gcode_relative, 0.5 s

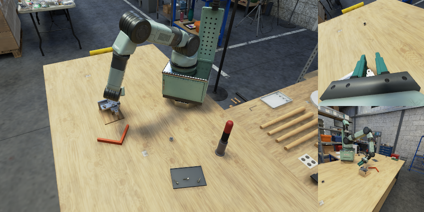R 202 -366 120, -75 -35 -56, -42 91 -1, 28. Camera 1030 166 841, -71 -24 -66, -32 95 1

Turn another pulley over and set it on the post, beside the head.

G91 G1 X-99.7 Y-58.8 Z-0.9 A-0.6 B1.5 C-7.7 S27.9
